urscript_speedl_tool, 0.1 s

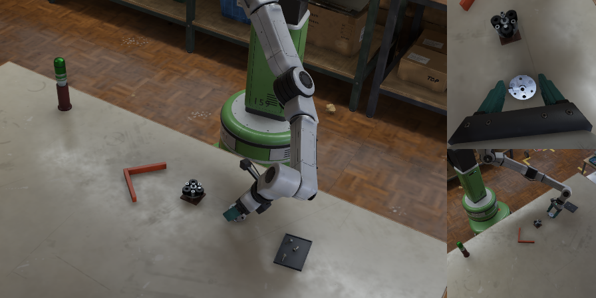R 101 1316 1363, -46 82 35, 60 0 80, 69. Base. Camera 1349, 3 63 78, 100 -5 0

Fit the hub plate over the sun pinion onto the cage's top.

speedl(in_tool([0.003, 0.000, 0.005, 0.00, 0.00, 0.00]), a=5)
rq_move(41)
set_base([0.000, 0.000, 0.00])
